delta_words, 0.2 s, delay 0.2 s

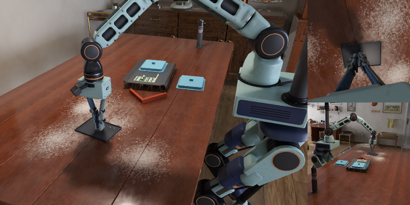R -203 523 766, -1 100 -3, -95 0 31, 6. Base. Camera 554, 0 49 87, 100 0 0

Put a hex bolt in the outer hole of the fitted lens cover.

R right 20 up 29 away 55 tipnear 4 cw 19 tipright 6 close 6 B500500500
